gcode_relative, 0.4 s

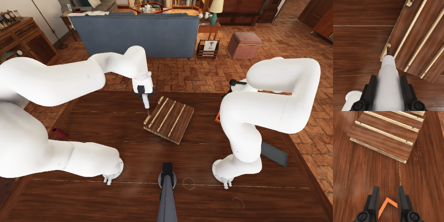R 415 -348 251, 0 64 -77, 100 1 0, 26. L 399 141 268, 0 0 -100, 0 -100 0, 34. Camera -87 2 799, 59 2 -81, 3 -100 0

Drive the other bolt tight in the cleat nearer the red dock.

T2 G91 G1 X-0.4 Y0.6 Z-0.7 A0.0 B0.0 C0.0 S0.0
